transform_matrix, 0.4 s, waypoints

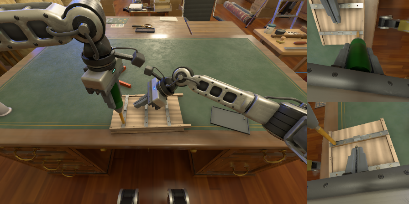R 437 61 69, -3 76 -65, 100 4 0, 2. L 371 116 176, -1 0 -100, -98 21 0, 37. Base. Head 0 50. Camera 117 0 464, 64 0 -77, 0 -100 0
right matrix: -0.026 0.999 -0.030 0.437 0.647 0.040 0.761 0.061 0.762 0.001 -0.648 0.069; gripper: 0.002
left matrix: -0.211 -0.978 -0.005 0.371 -0.978 0.211 -0.004 0.116 0.005 0.004 -1.000 0.176; gripper: 0.037
base: 0.000 0.000 0.000
head: -0.002 0.872

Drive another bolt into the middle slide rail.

right matrix: -0.030 0.999 -0.029 0.438 0.647 0.042 0.762 0.070 0.762 0.004 -0.647 0.051; gripper: 0.000
left matrix: -0.211 -0.978 -0.005 0.371 -0.978 0.211 -0.008 0.116 0.009 0.003 -1.000 0.172; gripper: 0.000
